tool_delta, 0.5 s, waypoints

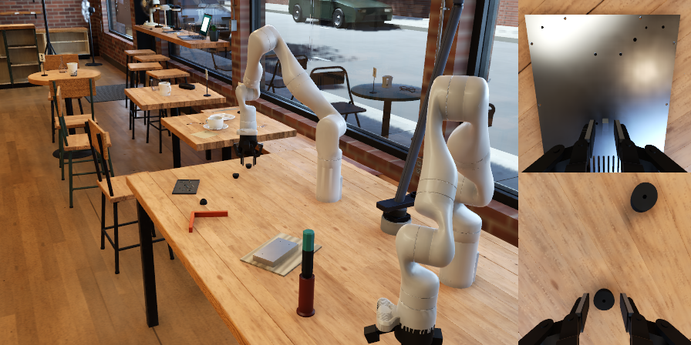R -47 778 2245, 0 100 0, -100 0 6, 43. L 308 777 873, 0 100 0, 18 0 98, 26. Camera 1576, 0 35 94, 100 0 0

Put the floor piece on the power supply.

R500500500500500500458 L500500503500500500499
